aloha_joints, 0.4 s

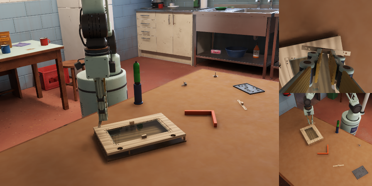R joints 102 28 120 -1 32 -86, -103 -615 109, -1 2 -100, 27 96 1, 17. Torso joints 5. Base. Camera -254 -1656 574, 26 90 -35, 95 -30 -5
[1.782, 0.494, 2.095, -0.018, 0.560, -1.498, 0.10, 0.005, 0.000, 0.000, 0.000]

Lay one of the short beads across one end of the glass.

[1.729, 0.536, 2.024, -0.007, 0.579, -1.715, 0.00, 0.005, 0.000, 0.000, 0.000]
